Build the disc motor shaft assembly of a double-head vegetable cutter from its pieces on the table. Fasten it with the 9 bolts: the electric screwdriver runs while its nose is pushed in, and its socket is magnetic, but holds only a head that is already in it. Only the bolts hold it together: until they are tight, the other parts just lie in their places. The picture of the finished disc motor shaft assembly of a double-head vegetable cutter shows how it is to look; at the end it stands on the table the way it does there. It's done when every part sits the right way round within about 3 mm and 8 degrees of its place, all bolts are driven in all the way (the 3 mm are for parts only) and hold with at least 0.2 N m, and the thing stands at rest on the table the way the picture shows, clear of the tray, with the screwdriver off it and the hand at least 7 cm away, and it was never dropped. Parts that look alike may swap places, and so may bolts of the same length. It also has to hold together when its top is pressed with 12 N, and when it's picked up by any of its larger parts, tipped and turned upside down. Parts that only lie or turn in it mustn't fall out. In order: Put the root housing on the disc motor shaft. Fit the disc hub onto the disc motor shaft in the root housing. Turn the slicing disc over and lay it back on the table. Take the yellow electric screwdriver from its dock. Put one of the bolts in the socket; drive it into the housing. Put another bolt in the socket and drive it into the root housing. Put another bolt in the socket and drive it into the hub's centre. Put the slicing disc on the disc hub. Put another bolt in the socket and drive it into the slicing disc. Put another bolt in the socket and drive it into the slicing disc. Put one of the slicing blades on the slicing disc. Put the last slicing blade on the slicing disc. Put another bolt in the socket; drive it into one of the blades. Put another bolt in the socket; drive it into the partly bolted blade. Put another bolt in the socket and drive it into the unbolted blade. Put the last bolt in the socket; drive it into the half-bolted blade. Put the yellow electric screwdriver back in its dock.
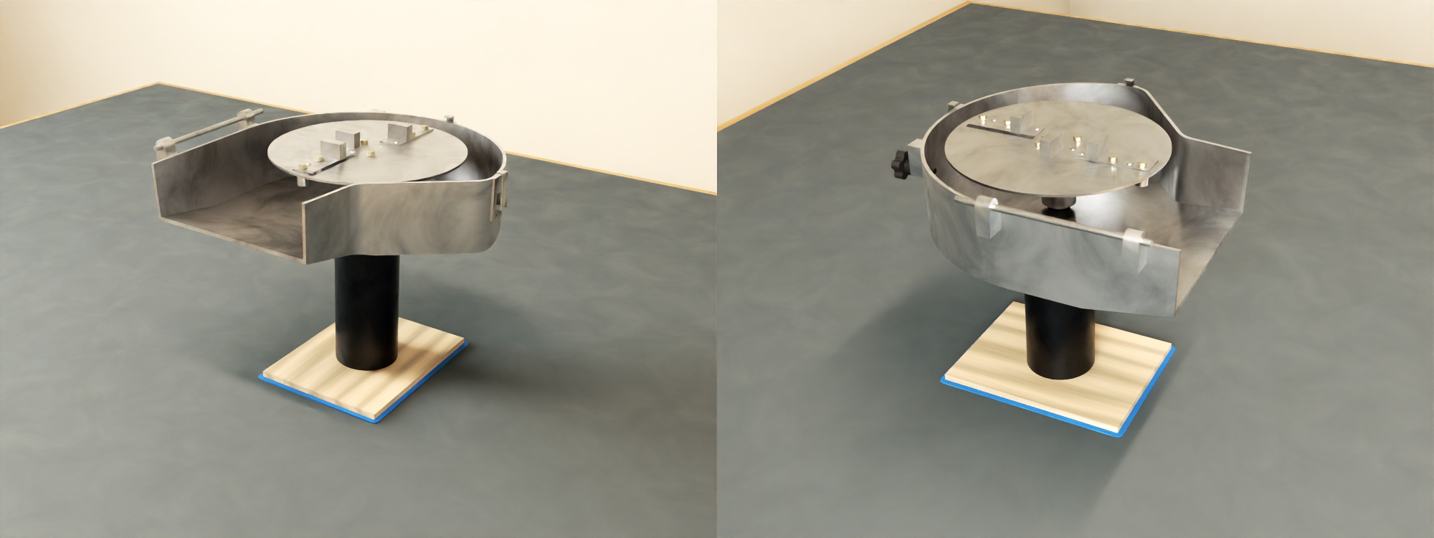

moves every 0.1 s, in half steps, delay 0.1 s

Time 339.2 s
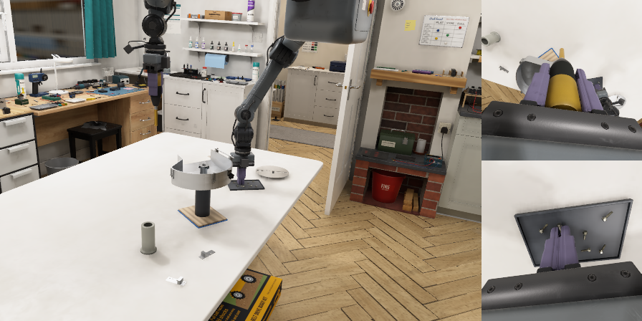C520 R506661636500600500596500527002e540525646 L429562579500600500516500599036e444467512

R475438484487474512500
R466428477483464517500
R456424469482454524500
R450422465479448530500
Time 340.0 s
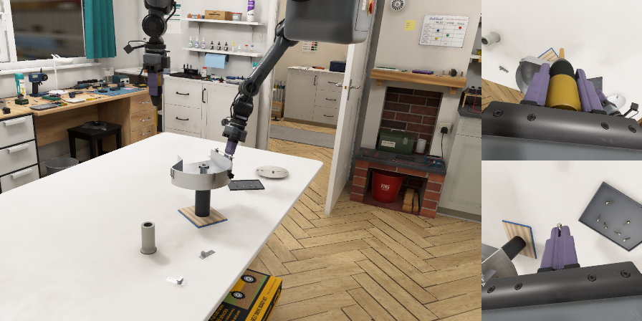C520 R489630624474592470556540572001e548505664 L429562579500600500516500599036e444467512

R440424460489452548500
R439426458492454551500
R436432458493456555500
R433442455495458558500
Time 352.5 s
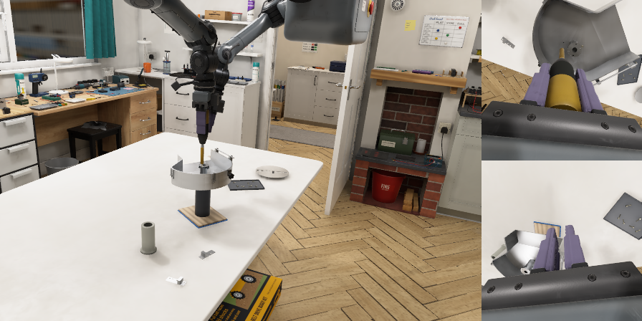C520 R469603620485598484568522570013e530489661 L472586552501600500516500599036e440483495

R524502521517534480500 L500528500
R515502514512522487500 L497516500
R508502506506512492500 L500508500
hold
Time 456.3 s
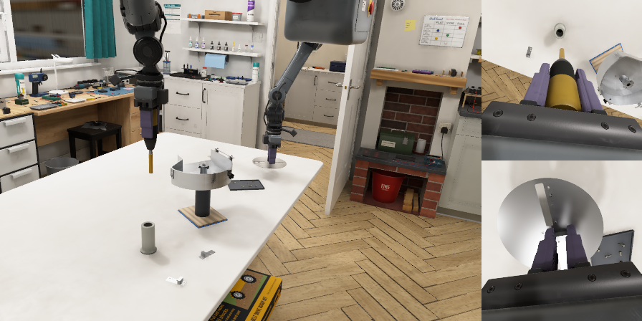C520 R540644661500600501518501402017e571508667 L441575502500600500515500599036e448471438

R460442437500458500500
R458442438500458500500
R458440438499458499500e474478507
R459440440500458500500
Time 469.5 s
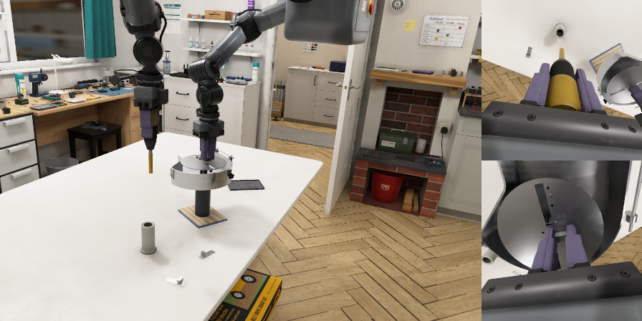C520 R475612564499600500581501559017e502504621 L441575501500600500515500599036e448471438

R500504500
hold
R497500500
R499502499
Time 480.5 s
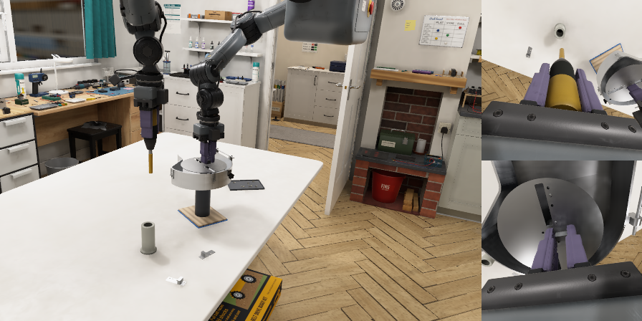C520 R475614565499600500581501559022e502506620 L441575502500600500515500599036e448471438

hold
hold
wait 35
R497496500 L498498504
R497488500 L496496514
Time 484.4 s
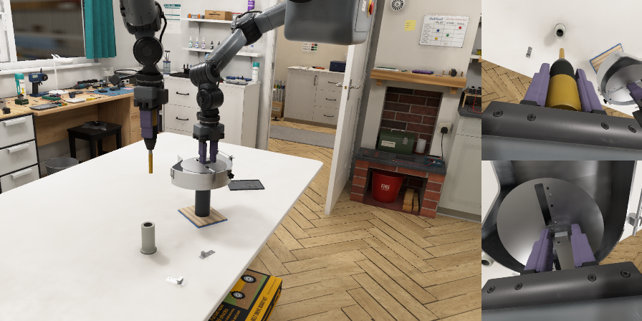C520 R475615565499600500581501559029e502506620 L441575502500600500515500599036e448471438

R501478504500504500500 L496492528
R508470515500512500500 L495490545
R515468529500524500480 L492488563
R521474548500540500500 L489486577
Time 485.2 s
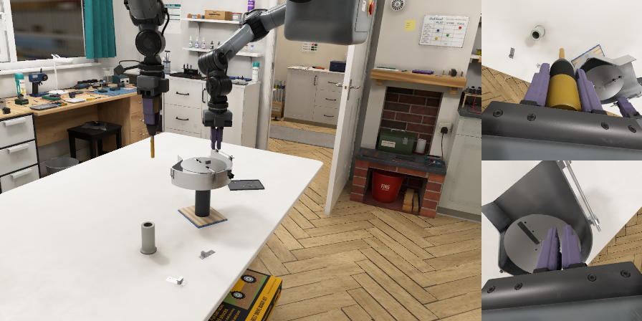C520 R483606580499600500598501518009e511503638 L437571526501600500515500599036e439469461

R543502587501576499500 L485482588
R542504586501576499500 L487482587
R538512581500576500500e572498554 L485480588
R534526574500576500500 L487482590
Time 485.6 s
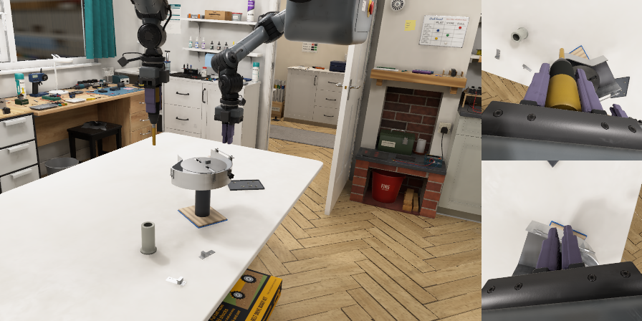C520 R493606599499600500592501461009e528504654 L434568546501600500515500599036e437468479

R531544561500576500500 L485482588
R524562551500574500500 L487484584500502500500
R520576546500574500500 L487484579e521484583
R519584542500576500500e534536493 L488484570e524474575
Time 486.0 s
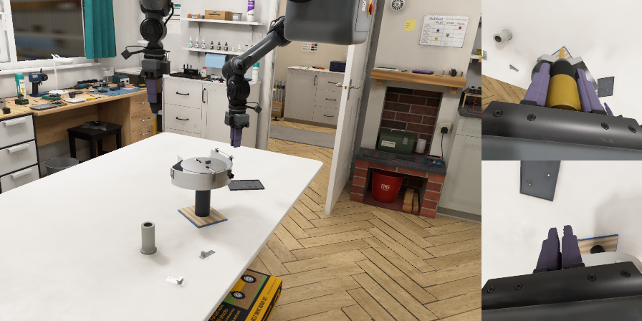C520 R500616613500600501555501416009e541508660 L431564565501600500516500599036e440468498

R518588541501576501500 L488488556
R518588538500574500500 L494492535
R515584535499570501500 L495490521
R511582530500562503500 L497496508
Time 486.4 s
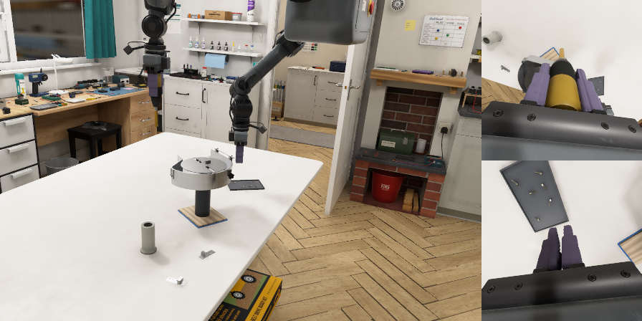C520 R504635621501600501499501400009e548517657 L429562578501600500516500599036e444465511

R513572523501548501500
R508558515500532500500e497528476
R502542509500518500500
R498526504
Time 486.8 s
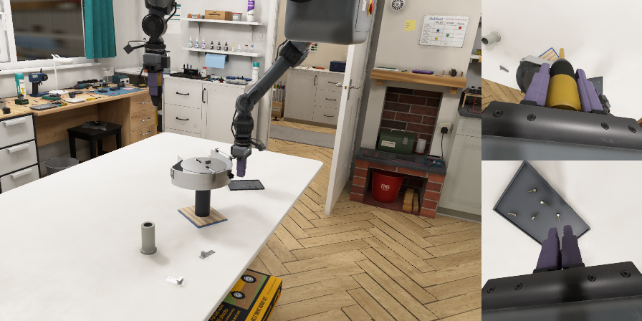C520 R507652626501600501461501408009e550526651 L429562579501600500516500599036e444465512

R499514501
hold
hold
hold
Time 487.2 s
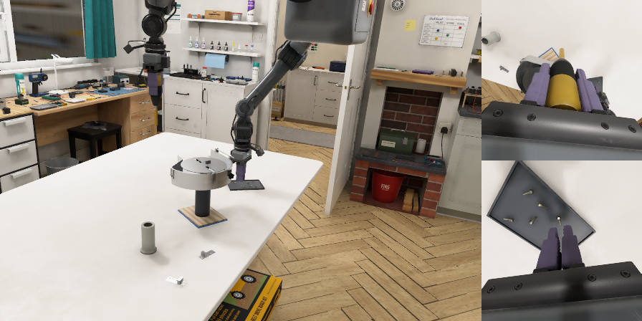C520 R507655627501600501459501409009e549528648 L429562579501600500516500599036e444465512

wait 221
R500502500
R500510500
R500516500
R500522500
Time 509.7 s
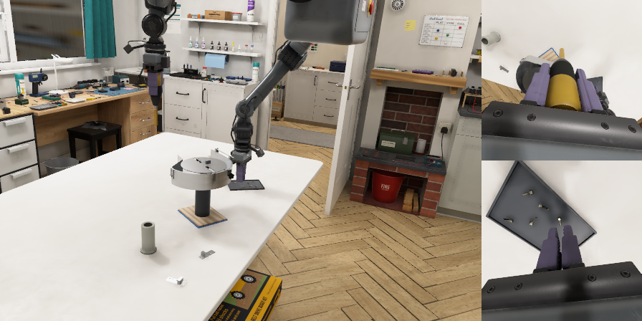C520 R507657627501600501459501409009e549528648 L429562579501600500516500599036e444465512

R499524501
R499520501
R500514500
R500508500
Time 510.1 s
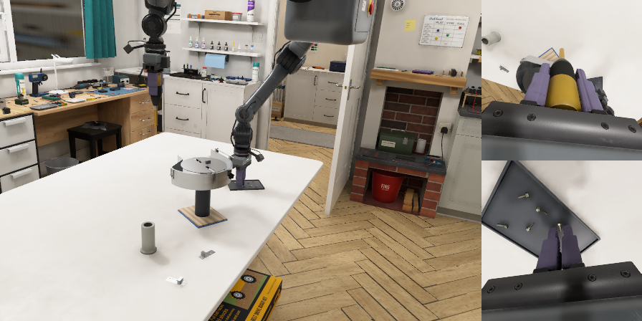C520 R507662627501600501459501409009e548531644 L429562579501600500516500599036e444465512

R499506501
R499504501
R500504500
hold
hold
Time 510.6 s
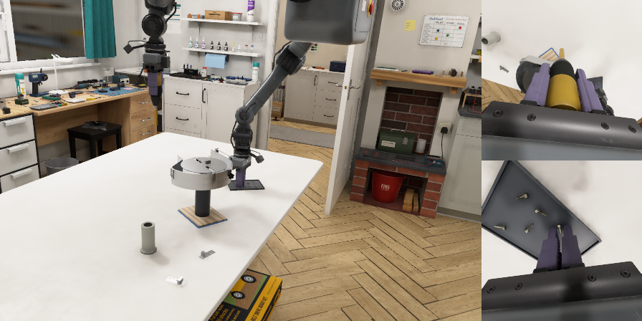C520 R507663627500600501459501409009e547532643 L429562579501600500516500599036e444465512

hold
hold
hold
R500502500
R500500500
R500498500
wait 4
R500500500500500500497
hold
hold
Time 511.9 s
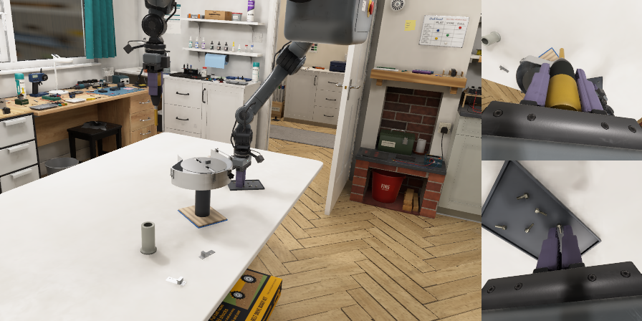C520 R507662627501600501459501409009e548532643 L429562579501600500516500599036e444465512

hold
R500500500500500500497
R500502500
R500506500
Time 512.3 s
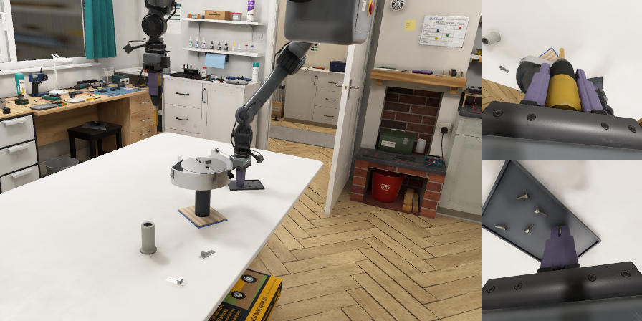C520 R507662627501600501459501409002e548532643 L429562579501600500516500599036e444465512

R500508500500500500508
hold
hold
hold
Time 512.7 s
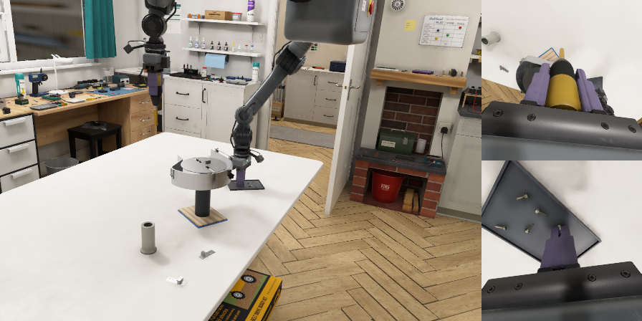C520 R507662627501600500459501409001e547532643 L429562579501600500516500599036e444465512

hold
R500506500501500501508
hold
hold
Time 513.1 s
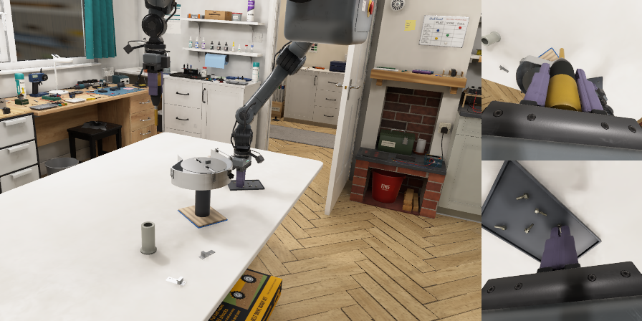C520 R507663627500600501459501409002e548532643 L429562579501600500516500599036e444465512

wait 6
R500502500500500500492
R500492500
R497478500499496501500
R493462498497488503500
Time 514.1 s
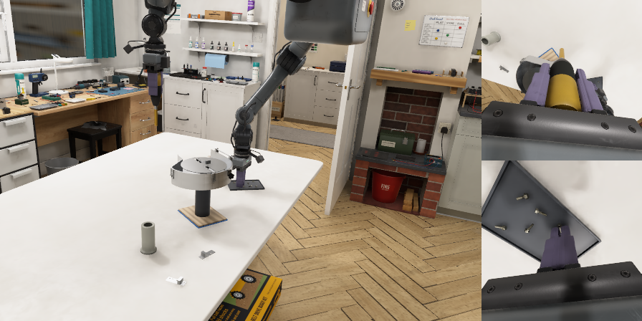C520 R507662627500600501459501409002e548532644 L429562579501600500516500599036e444465512

R490452495494474505500e508464539
R486446491491460511500
R481442488489446515500
R478444485489434518500
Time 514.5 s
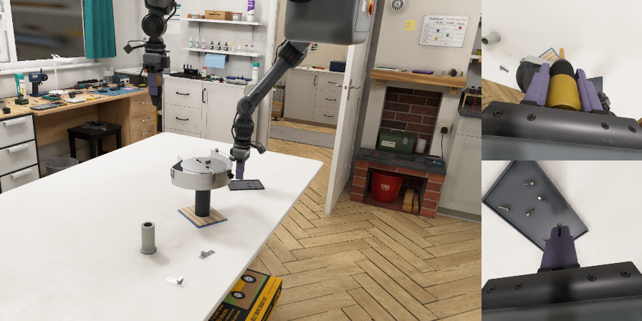C520 R505652626496600496477496403002e550524652 L429562579501600500516500599036e444465512

R475446484489430521500e507454534
R475446484490430525500
R474444486491430529500
R475444484494430529500
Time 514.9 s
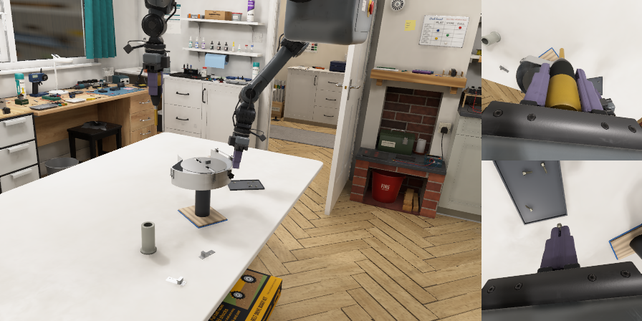C520 R500639623485597483531489405001e553515660 L429562579501600500516500599036e444465512

R473446484497432532500e504460523
R471448483498432537500
R470450481499434538500
R467452478502436538500
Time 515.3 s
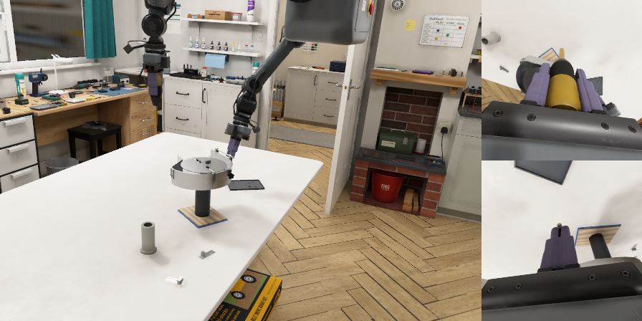C520 R493627620473591469576500435001e554506665 L429562579501600500516500599036e444465512

R462452478505436541500
R459454478506438546500
R462456478507440547500e491482505
R460454477510442550500
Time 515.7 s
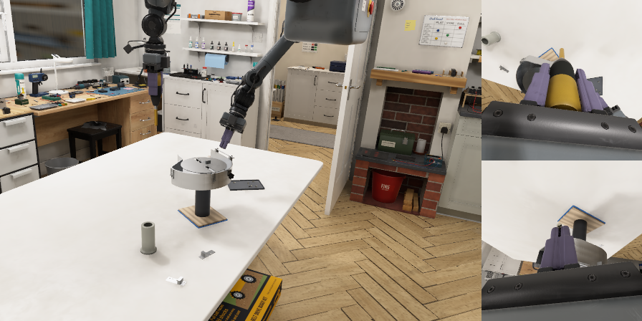C520 R485617615464582456593530479001e555502667 L429562579501600500516500599036e444465512

R457454476511446552500
R457460476513448553500
R456468475514450555500
R453474475515452556500e471504488
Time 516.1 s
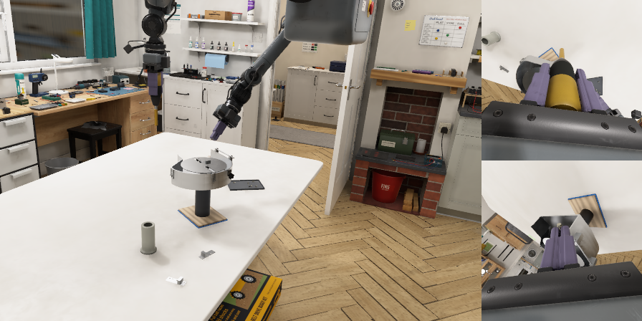C520 R475607610455570445574564521001e552499668 L429562579501600500516500599036e444465512

R449482473517454558500
R446488470519456561500
R448492469521460562500
R446492470519462563500
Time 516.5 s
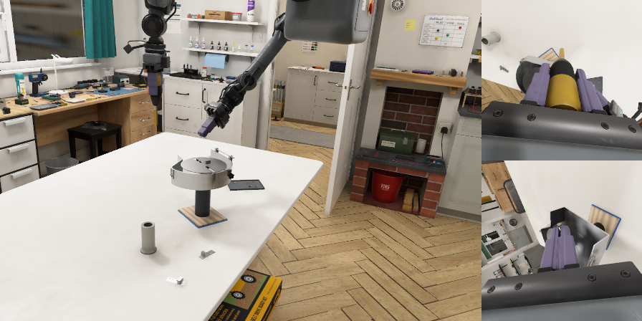C520 R463602604448557436528582550001e545501664 L429562579501600500516500599036e444465513

R445492471520466565500
R445492469523470565500
R446494470525472567500
R446494470523474568500e460542450
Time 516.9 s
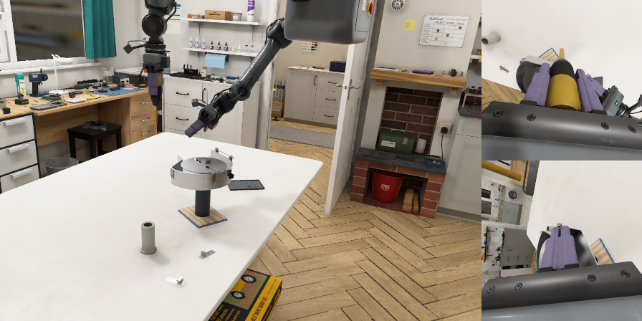C520 R451600597443541429472572563001e537509657 L429562579501600500516500599036e444465513

R446492470523478568500
R448490472525482567500
R449492470523486562500
R449496467520490555500
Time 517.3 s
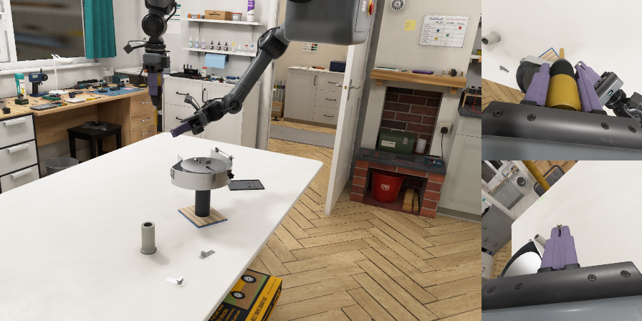C520 R439597590439523424431533565001e529519644 L429562579501600500516500599036e444465512

R454500463515494540500
R462502464509496525500
R473502473505498512500
R483504481
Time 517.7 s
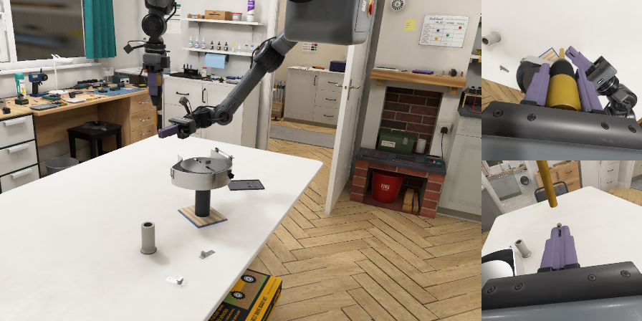C520 R430597582439513422422502562001e525530627 L429562579501600500516500599036e444465512

R489502491
R496502496
R499500499
hold
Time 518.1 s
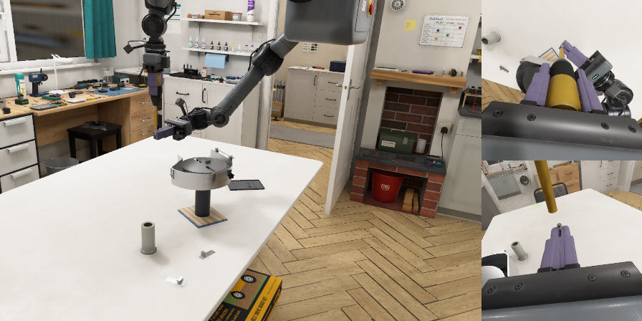C520 R427597579439513422422500562001e524531623 L429562579501600500516500599036e444465512

hold
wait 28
L499502501
L499510501
L497516500
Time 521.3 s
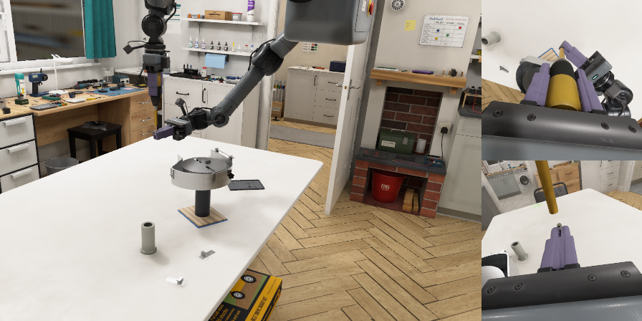C520 R427597579439513422422500562001e524531623 L429562579501600500516500599036e444465513

L496516501
L496514501
L499510501
L500506500
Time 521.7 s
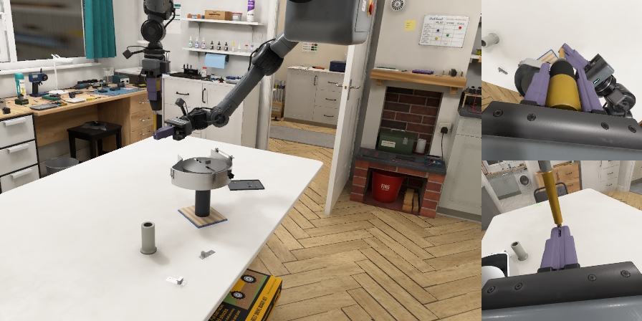C520 R427597579439513422422500562001e524531623 L428566579501600500516500599036e445468513

L500508500
L500510500
L500510500
L500510500
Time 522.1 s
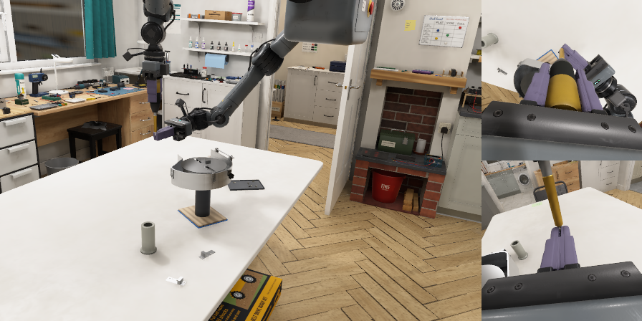C520 R428598579439513422422501562001e524531623 L428568579501600500516500599036e445469514

hold
hold
hold
L499502499
